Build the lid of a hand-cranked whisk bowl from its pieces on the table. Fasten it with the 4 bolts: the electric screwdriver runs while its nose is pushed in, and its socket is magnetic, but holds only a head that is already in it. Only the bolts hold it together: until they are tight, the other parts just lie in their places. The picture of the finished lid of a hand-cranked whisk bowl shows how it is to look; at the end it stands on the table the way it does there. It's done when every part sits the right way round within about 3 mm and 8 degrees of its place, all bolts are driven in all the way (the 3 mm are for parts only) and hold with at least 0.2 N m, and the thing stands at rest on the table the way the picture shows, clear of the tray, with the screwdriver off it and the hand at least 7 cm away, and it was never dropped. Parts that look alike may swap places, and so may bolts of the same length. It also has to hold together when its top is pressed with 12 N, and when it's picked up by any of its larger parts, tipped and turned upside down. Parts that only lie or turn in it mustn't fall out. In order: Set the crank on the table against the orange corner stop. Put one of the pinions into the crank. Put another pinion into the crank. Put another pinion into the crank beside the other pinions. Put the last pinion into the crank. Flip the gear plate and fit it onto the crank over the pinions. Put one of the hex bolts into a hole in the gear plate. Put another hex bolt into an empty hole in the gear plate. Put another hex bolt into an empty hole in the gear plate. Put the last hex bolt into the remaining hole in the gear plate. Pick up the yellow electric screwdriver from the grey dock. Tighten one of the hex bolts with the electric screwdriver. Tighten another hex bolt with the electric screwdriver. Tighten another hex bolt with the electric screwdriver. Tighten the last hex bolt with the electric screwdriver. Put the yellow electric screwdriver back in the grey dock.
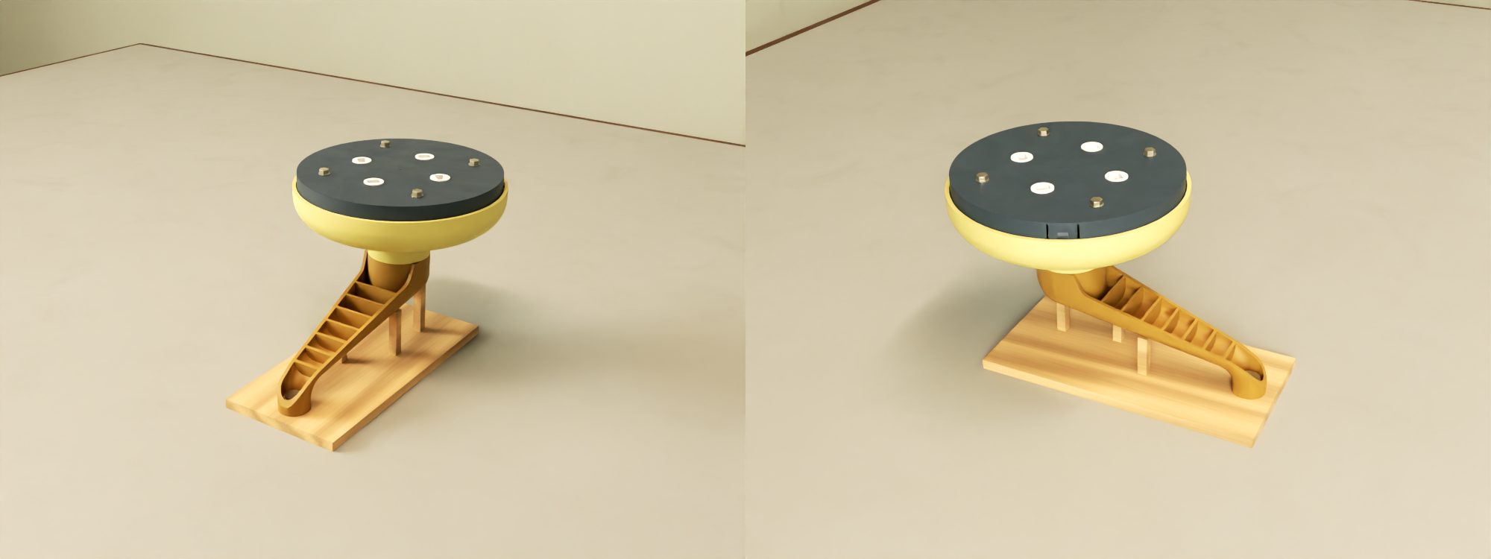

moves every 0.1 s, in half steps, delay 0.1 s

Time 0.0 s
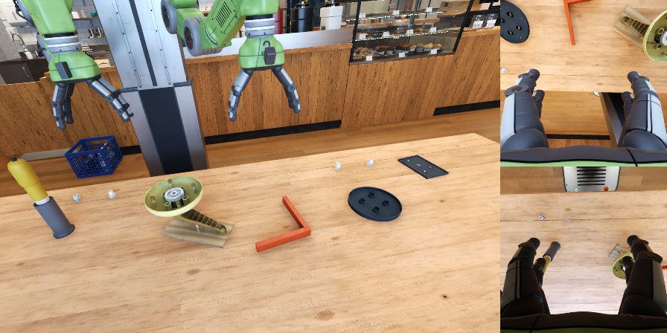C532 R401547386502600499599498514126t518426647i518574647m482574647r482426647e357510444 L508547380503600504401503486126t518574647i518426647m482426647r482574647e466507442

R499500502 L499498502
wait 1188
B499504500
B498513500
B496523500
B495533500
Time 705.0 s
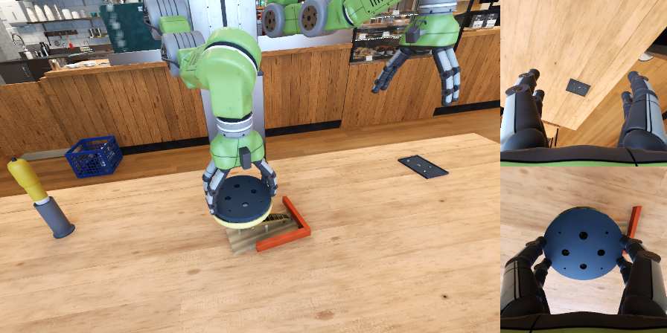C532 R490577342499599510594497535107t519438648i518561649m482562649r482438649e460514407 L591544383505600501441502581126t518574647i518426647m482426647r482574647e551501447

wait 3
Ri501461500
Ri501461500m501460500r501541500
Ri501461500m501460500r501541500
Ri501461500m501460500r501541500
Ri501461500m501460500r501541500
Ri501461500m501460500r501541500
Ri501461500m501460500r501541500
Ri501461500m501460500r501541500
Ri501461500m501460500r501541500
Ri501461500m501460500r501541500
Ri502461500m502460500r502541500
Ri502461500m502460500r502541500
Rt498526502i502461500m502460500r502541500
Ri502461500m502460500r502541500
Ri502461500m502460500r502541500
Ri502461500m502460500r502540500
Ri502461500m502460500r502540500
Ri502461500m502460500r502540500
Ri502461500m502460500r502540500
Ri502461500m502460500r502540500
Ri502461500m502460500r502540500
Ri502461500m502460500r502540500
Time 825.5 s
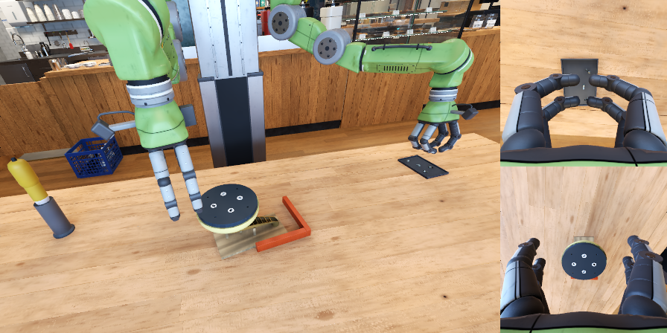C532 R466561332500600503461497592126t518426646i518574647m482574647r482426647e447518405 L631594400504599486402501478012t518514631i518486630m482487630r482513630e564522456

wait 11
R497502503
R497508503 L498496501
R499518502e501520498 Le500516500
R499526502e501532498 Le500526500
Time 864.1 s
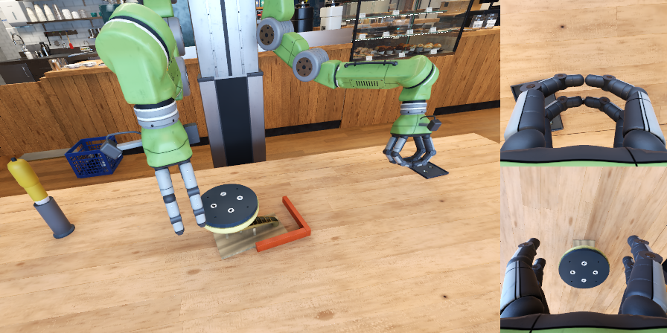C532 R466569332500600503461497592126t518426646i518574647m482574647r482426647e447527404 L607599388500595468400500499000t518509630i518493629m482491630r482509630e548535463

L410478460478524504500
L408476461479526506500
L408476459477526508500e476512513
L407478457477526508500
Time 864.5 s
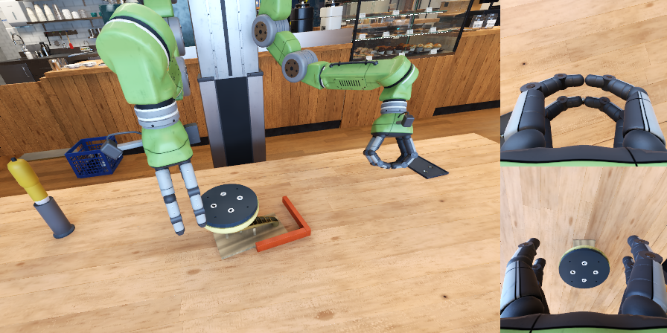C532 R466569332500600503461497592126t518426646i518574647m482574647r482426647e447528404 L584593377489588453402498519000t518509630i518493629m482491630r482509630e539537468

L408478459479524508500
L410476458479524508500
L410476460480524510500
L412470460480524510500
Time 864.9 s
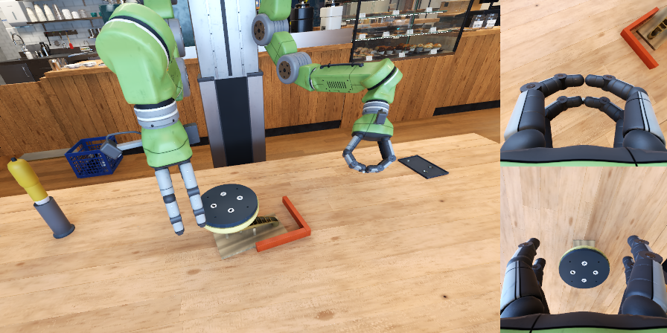C532 R466569332500600503461497592126t518426646i518574647m482574647r482426647e447528404 L566588368477580445406498535000t518509630i518493629m482491630r482509630e536538470

L417464462480524510500
L419458462480524512500
L419454462482522511500
L420452464484522511500
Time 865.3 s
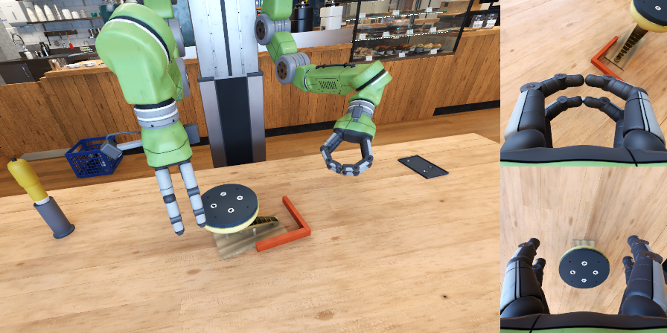C532 R466569332500600503461497592126t518426646i518574647m482574647r482426647e447528404 L544579358460569439415498553000t518509630i518493629m482491630r482509630e535538468

L420454464483522513500
L419462460483522513500
L414470459483522513500
L410478460483524515500
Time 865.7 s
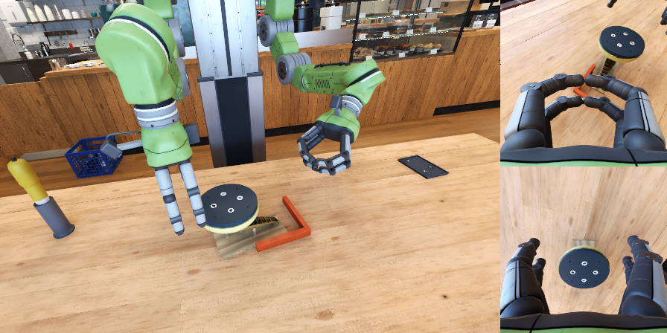C532 R466569332500600503461497592126t518426646i518574647m482574647r482426647e447528404 L526569349445557439425498566000t518509630i518493629m482491630r482509630e536538462

L410486458483524515500
L409492454484524517500
L409496454484524517500
L409496454484524517500
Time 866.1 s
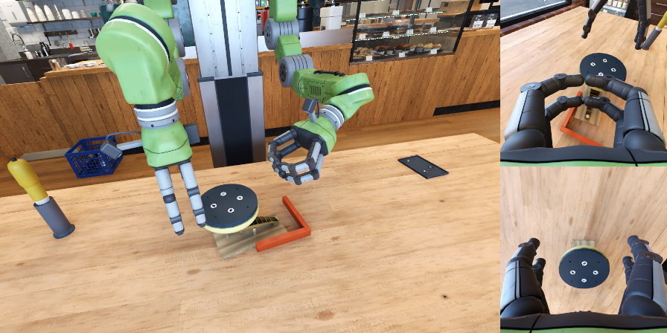C532 R466569332500600503461497592126t518426646i518574647m482574647r482426647e447528404 L505566340429543445438499579000t518509630i518493629m482491630r482509630e536538451

R499498502 L409498456486524518500
L409498456486522518500
L417502461488520516500
L431510467491514511500
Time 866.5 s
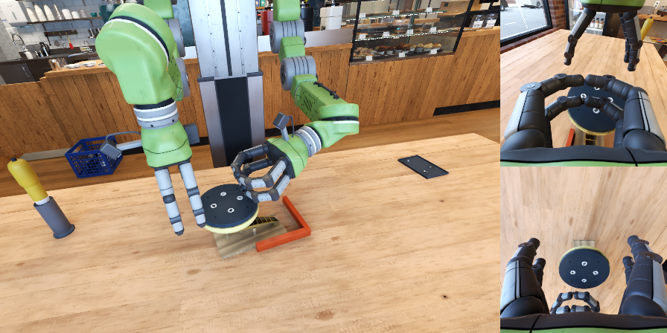C532 R466569332500600503461497592126t518426646i518574647m482574647r482426647e447528404 L484565331415528455453500588000t518509630i518493629m482491630r482509630e534536435

L450516476496508507500
L468516488
L484512496498500501500
hold
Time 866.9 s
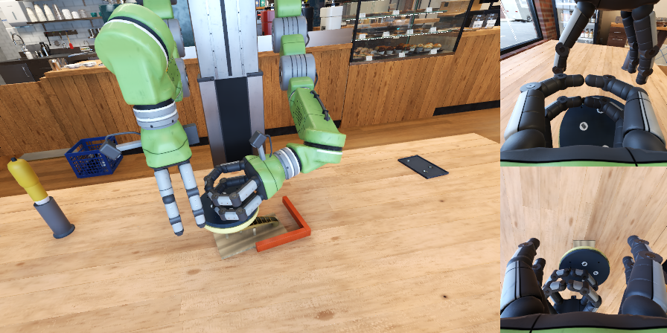C532 R466569332500600503461497592126t518426646i518574647m482574647r482426647e447528404 L474568327411522460459501591000t518509630i518493629m482491630r482509630e531534428

hold
hold
hold
hold
hold
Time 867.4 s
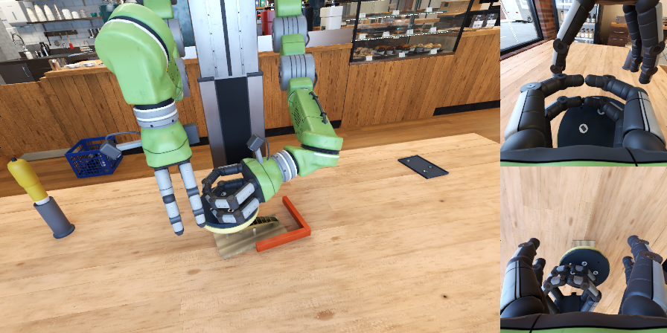C532 R466569332500600503461497592126t518426646i518574647m482574647r482426647e447528404 L474568327411522459458501591000t518509630i518493629m482491630r482509630e531534428

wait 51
L501500502
L502502501499500502500
L504504501497500505500
L504508501498500507500
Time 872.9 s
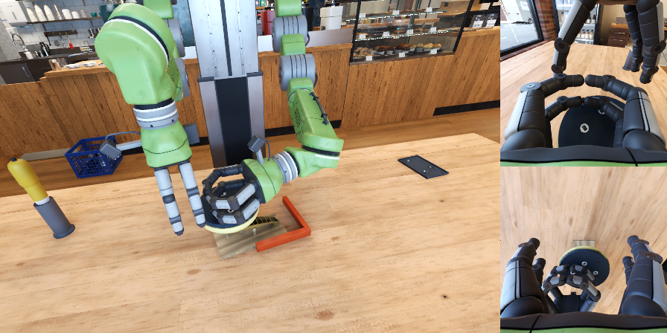C532 R466569332500600503461497592126t518426646i518574647m482574647r482426647e447528404 L474569327411520459458501591000t518509630i518493629m482491630r482509630e532534427

hold
L501500502499500502500
hold
hold
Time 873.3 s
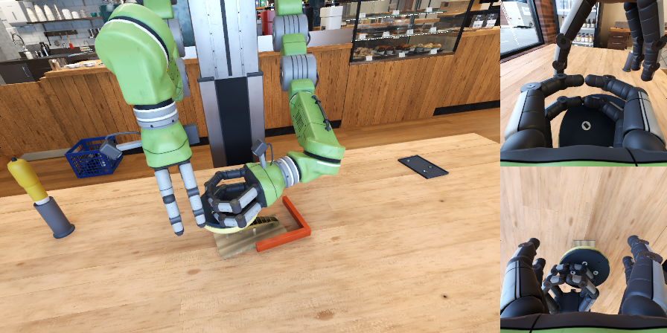C532 R466569332500600503461497592126t518426646i518574647m482574647r482426647e447528404 L475569326411518459458501591000t518509630i518493629m482491630r482509630e532534426

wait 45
L501500502
hold
hold
L499498504
hold
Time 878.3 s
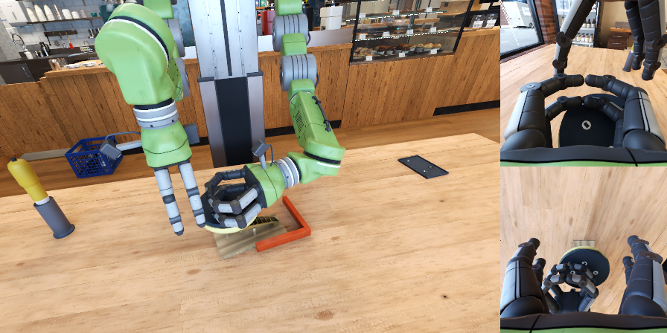C532 R466569332500600503461497592126t518426646i518574647m482574647r482426647e447528404 L475570326411518459458501591000t518509630i518493629m482491630r482509630e532534426

hold
hold
hold
hold
hold
hold
hold
hold
hold
hold
hold
hold
hold
hold
hold
hold
L501498504
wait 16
L501502502
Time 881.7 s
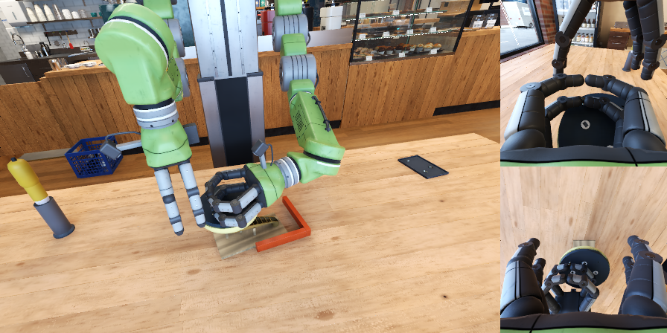C532 R466569332500600503461497592126t518426646i518574647m482574647r482426647e447528404 L475570327411518459458501591000t518509630i518493629m482491630r482509630e532534426

L501504502
hold
L501498502t500499500i500501500m500503499r500497499
hold
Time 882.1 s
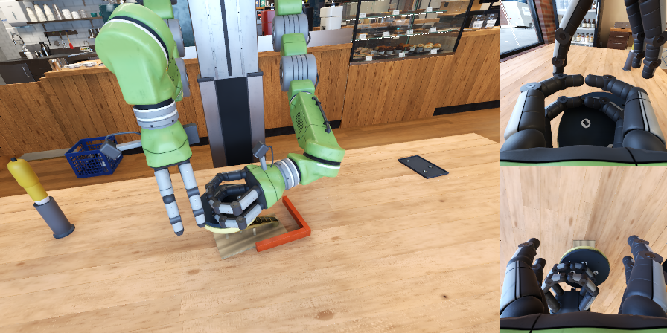C532 R466569332500600503461497592126t518426646i518574647m482574647r482426647e447528404 L475571326411518459458501591000t518509630i518493629m482491630r482509630e532534426

hold
Lr500497499
hold
hold
